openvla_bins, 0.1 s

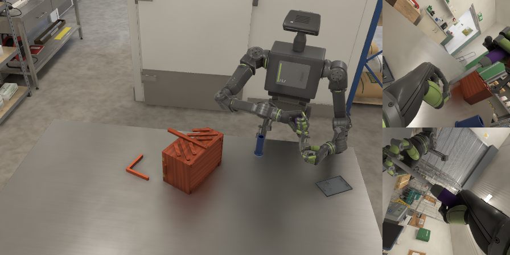R 514 23 1702, 39 63 -67, 92 -32 24, 0, tips 35 63 103, 20 36 70, 6 35 69, -9 32 64, -21 38 55. L 526 121 1859, -98 -7 21, 21 -62 76, 0, tips 18 -41 105, 19 -53 107, 7 -45 62, -10 -43 56, -22 -42 51. Base. Camera 2090, 1 -80 -60

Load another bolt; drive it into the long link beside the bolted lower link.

128 128 128 128 128 128 0 128 128 128 128 128 128 128 128 128 128 128 128 128 128 128 128 128 128 128 128 128 0 128 128 128 128 128 128 128 128 128 128 128 128 128 128 128 128 128 128
